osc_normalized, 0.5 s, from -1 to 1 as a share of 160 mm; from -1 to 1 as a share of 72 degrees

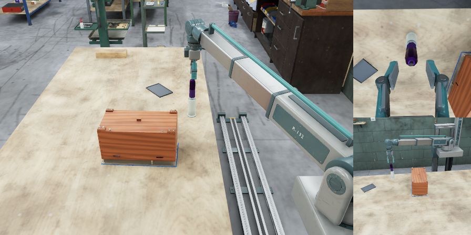R 429 -801 238, 0 0 -100, -1 100 0, 50. Base. Camera 537 599 899, -2 -84 -55, -100 2 0

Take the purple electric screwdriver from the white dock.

[-0.001, -0.019, -0.384, 0.000, -0.003, 0.013, -0.05, 0.000, 0.000, 0.000]
